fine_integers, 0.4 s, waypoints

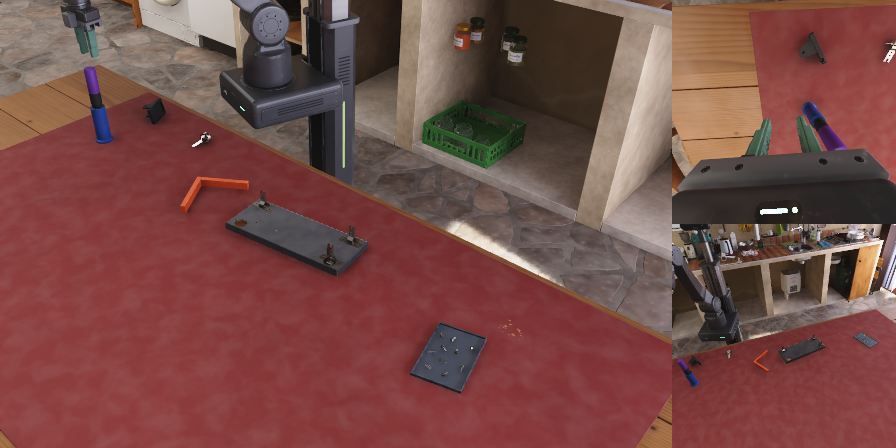R 530 -120 218, -2 2 -100, -35 94 3, 36. Base. Camera 864 1816 971, -40 -70 -59, -87 50 0
53016,-12005,21803,5600,-30776,-407,3597,0,0,0

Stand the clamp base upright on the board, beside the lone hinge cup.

48760,-10630,18564,-414,-30269,-1396,6272,3,-26,0
